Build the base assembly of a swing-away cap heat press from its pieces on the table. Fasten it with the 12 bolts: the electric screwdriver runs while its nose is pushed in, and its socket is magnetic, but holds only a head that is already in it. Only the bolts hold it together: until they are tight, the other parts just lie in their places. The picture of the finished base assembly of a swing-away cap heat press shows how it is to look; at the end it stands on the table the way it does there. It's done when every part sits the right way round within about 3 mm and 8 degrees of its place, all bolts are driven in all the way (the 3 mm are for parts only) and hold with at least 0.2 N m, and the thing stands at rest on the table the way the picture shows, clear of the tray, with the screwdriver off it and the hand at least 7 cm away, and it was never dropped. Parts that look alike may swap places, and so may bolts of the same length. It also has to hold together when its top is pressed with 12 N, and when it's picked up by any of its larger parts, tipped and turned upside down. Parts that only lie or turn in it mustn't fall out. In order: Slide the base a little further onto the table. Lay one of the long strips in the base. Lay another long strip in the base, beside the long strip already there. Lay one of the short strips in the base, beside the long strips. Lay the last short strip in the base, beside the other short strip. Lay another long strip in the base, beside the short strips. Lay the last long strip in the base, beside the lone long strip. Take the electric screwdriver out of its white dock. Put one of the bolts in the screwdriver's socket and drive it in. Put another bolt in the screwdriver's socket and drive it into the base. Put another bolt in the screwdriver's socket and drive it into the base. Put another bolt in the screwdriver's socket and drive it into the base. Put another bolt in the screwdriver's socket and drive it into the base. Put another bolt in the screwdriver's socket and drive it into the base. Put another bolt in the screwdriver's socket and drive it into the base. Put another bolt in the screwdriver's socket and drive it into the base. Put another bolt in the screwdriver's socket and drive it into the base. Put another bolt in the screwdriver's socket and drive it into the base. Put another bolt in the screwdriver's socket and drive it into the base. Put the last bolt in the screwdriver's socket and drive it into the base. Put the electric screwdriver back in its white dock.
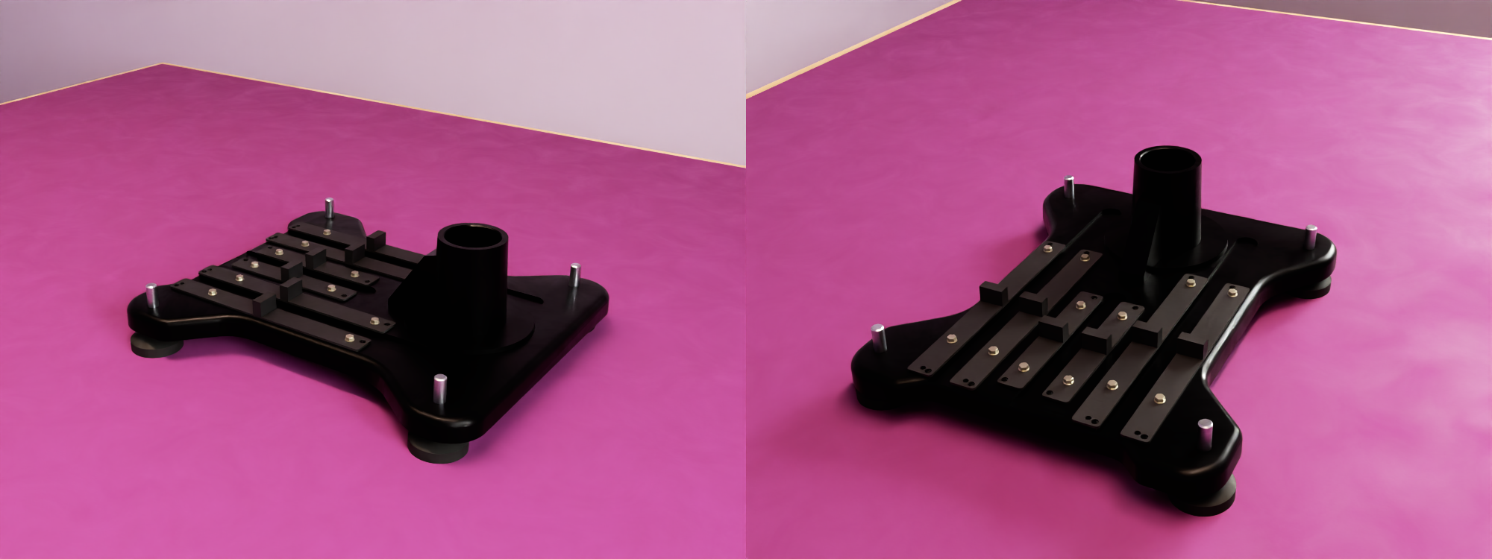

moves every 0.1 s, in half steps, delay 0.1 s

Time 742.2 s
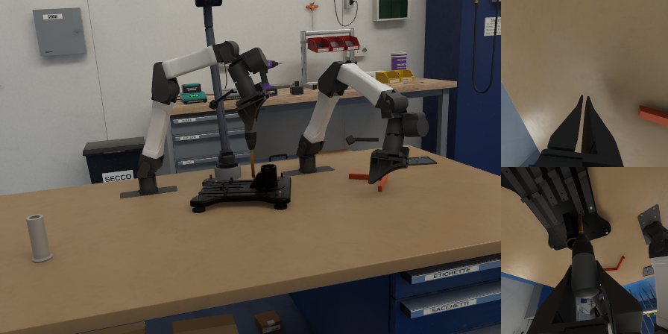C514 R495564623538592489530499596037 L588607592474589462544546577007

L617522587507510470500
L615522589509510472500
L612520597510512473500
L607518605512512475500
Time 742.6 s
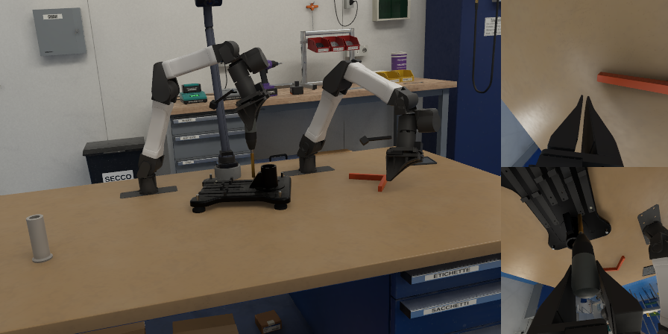C514 R495564623538592489530499596037 L607610606486593465550537578007

L600516615513512476500
L594516621516514476500
L587518625517514478500
L578518628517514480500
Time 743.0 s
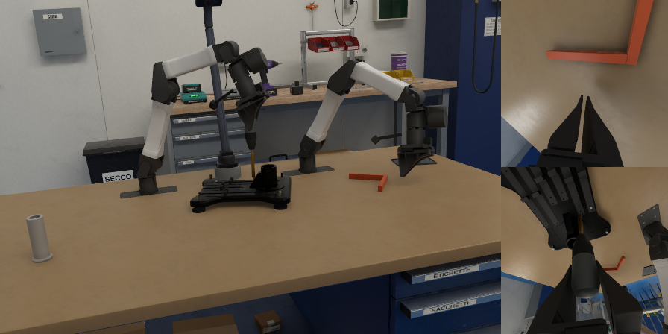C514 R495564623538592489530499596037 L620611620495595469555529579007

L573518631520514483500
L567514631520514483500
L561512633521514485500
L556510636521514487500
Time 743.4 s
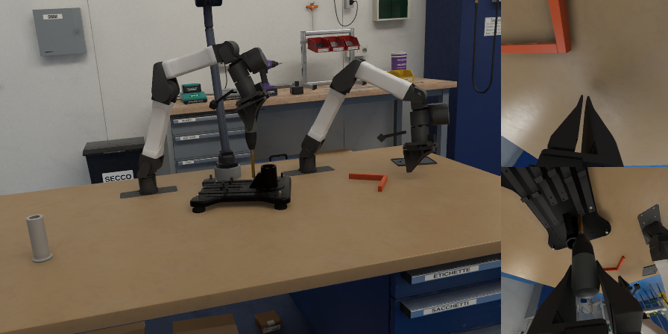C514 R495564623538592489530499596037 L632613641503597478559517579007

L547508639523514489500
L541506639523514492500
L534506637523514495500
L529508635523514497500
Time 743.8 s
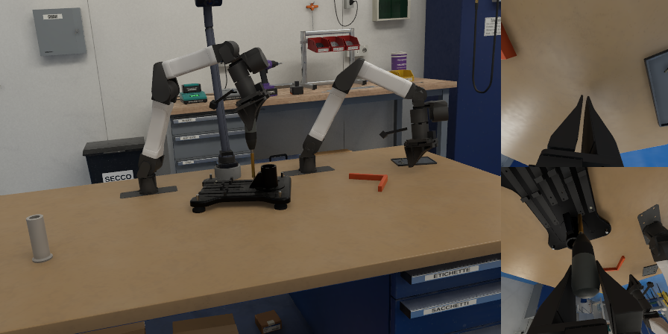C514 R495564623538592489530499596037 L638614658507599485561508579007

L522506627521512499500
L516502619518508499500
L513502599514506497500
L509506578510502499500
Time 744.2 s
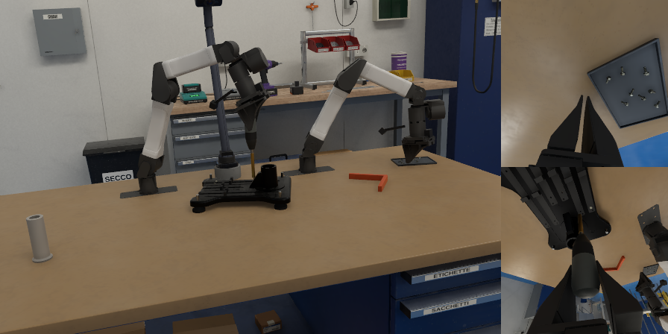C514 R495564623538592489530499596037 L642614676508599493562500579007

L504510550507500499500
L501512530503500500500
hold
L501506507
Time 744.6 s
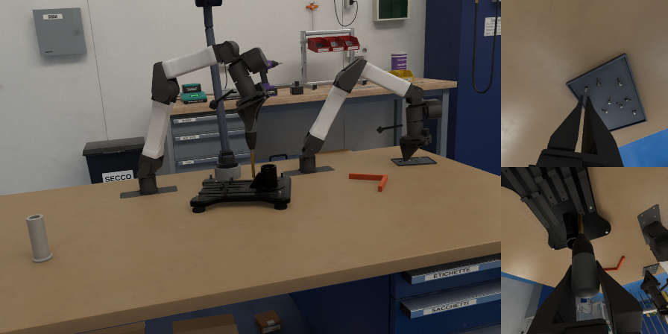C514 R495564623538592489530499596037 L642615682508600495561499579007

hold
hold
hold
hold
hold
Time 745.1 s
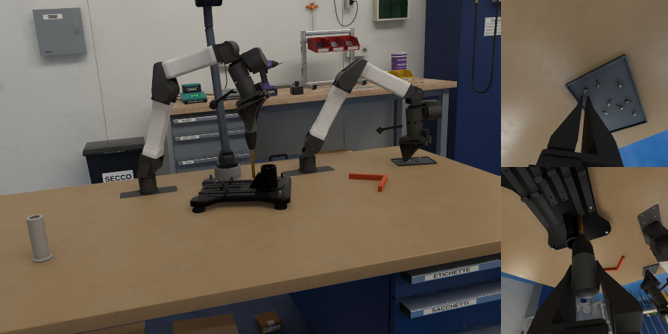C514 R495564623538592489530499596037 L641616682508600495561499579007

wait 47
R511492500 L504502499
R511494500497498494500 L506502497
R513498502499498496500 L504504496
R514502503 L504506496500500497500
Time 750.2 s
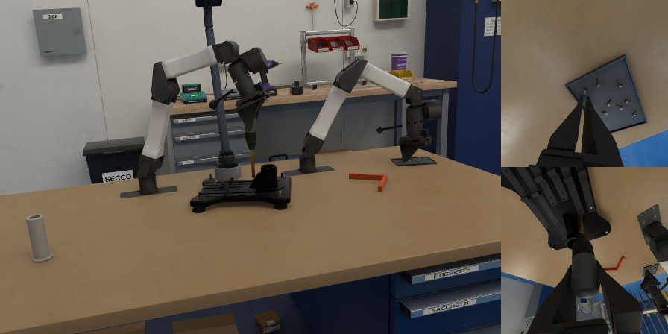C514 R495564623538592489529499596037 L641616682508600495562499579007

R511506503 L506508497
R511508503500498497500 L507512499
R511506503 L506512500
R513502502 L503514500
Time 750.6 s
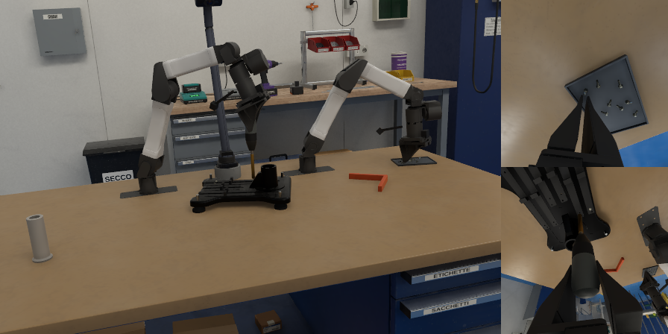C514 R495566624537592490529499596037 L642617682509600495562499579007

L500512500
R511500500
hold
R511496497
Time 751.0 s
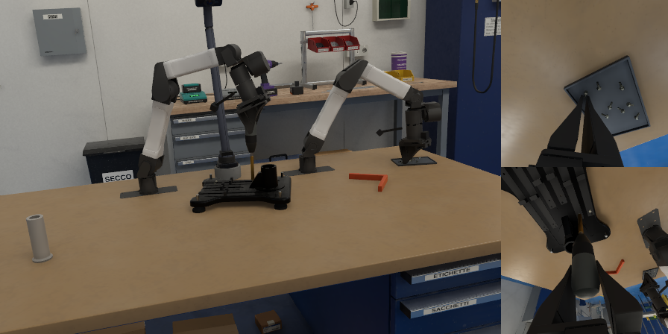C514 R495567624537592490528499596037 L641618682508600495562499579007

hold
hold
R514498497
hold
hold
